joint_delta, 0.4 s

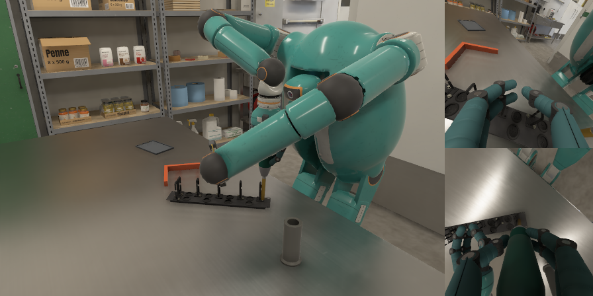R joints 118 22 -96 99 -79 69 148, 357 82 908, 2 -3 -100, -64 77 -4, 25, tips 0 -22 145, 12 19 146, -12 22 146. L joints 91 35 -105 61 -9 70 166, 438 -10 846, -52 -71 -47, -85 48 22, 7, tips 0 13 146, 12 -12 147, -12 -9 146. Torso joints 462. Base. Camera 889 732 1259, -48 -80 -36, -85 52 -2

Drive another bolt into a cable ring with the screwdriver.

R499499497499497499501485t500526489i500483494m500476490 L500500498498498501502503t500500500i500500500m500493503 B500500500
